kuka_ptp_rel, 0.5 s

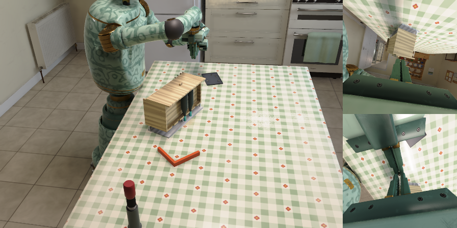R joints 114 10 -97 98 -109 101 -30, 439 19 974, 0 0 -100, 100 -9 0, 7. L joints 40 30 -29 111 123 -86 -24, 441 36 952, -9 -93 -35, 100 -9 0, 2. Torso joints 261. Base. Camera 699 -1741 1723, -18 82 -54, 98 19 -4

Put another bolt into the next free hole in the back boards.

R: PTP_REL {A1 0.00, A2 -0.06, A3 -0.05, A4 -0.21, A5 -0.03, A6 -0.03, A7 -0.14}
R: GRIP(3.6)
L: PTP_REL {A1 -0.05, A2 0.12, A3 -0.02, A4 0.26, A5 -0.05, A6 0.07, A7 0.19}
L: GRIP(19.7)
